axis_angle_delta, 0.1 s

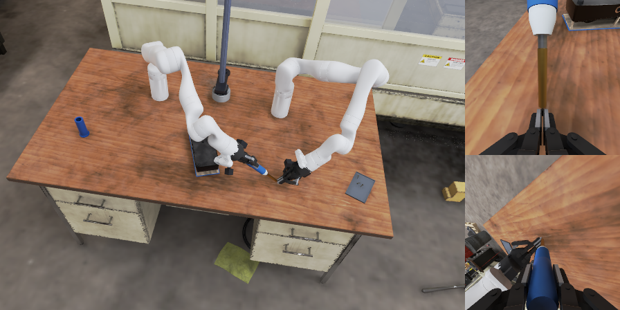R 573 215 945, -17 63 -75, -47 -73 -50, 30. L 532 366 803, 17 -64 -75, -97 -26 0, 2. Camera 1488 198 2151, -62 -4 -79, -14 99 5

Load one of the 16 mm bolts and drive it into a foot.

right position: -0.1 0.1 0.0; rotation: 0.51 0.55 0.66 0.4; gripper: 0.0
left position: 0.0 -0.1 0.0; rotation: -0.63 -0.40 -0.66 0.1; gripper: 0.6
